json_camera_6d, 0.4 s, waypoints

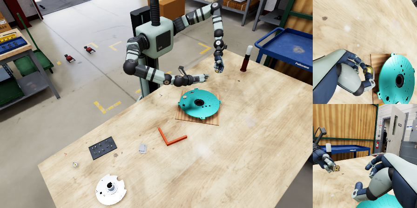R 305 -176 1252, 52 -12 84, 85 -5 -53, 22, tips 14 16 91, 14 64 92, 5 37 63, -8 34 56. L 420 -230 1352, -54 78 -32, -65 -63 -42, 5, tips 15 -27 90, 15 -51 91, 5 -38 53, -9 -36 47. Base. Camera 983, -7 -69 -72
{"right": {"position": [0.305, -0.176, 1.252], "rotation": [-0.104, -0.991, -0.081, 0.846, -0.045, -0.532], "gripper": 0.022, "thumb": [0.014, 0.016, 0.091], "index": [0.014, 0.064, 0.092], "middle": [0.005, 0.037, 0.063], "ring": [-0.008, 0.034, 0.056]}, "left": {"position": [0.420, -0.230, 1.352], "rotation": [0.526, 0.018, -0.850, -0.655, -0.629, -0.419], "gripper": 0.005, "thumb": [0.015, -0.027, 0.090], "index": [0.015, -0.051, 0.091], "middle": [0.005, -0.038, 0.053], "ring": [-0.009, -0.036, 0.047]}, "base": [0.000, 0.000, 0.000]}

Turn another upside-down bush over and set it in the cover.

{"right": {"position": [0.341, -0.189, 1.275], "rotation": [-0.252, -0.952, -0.175, 0.787, -0.096, -0.609], "gripper": 0.022, "thumb": [0.013, 0.016, 0.091], "index": [0.014, 0.063, 0.092], "middle": [0.005, 0.037, 0.063], "ring": [-0.008, 0.034, 0.056]}, "left": {"position": [0.405, -0.222, 1.338], "rotation": [0.637, -0.065, -0.768, -0.502, -0.791, -0.350], "gripper": 0.000, "thumb": [0.015, -0.031, 0.089], "index": [0.016, -0.047, 0.090], "middle": [0.005, -0.037, 0.053], "ring": [-0.009, -0.036, 0.047]}, "base": [0.000, 0.000, 0.000]}
